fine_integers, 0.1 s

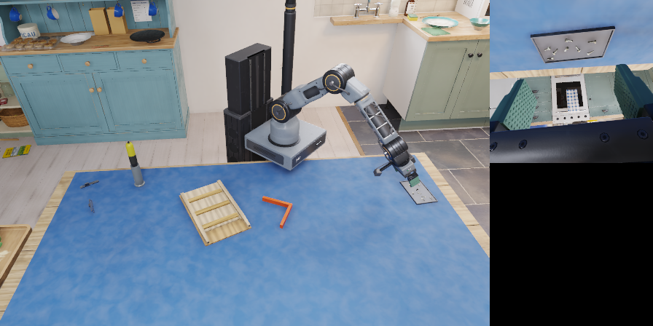R 620 97 122, 28 43 -86, -85 53 0, 94. Base. Camera 910 -1187 1085, -54 58 -61, 74 67 -3
61977,9746,12176,-12762,23156,3506,9358,0,0,0

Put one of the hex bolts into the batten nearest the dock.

64794,13166,11655,-12271,23317,3306,9358,-6,0,-5
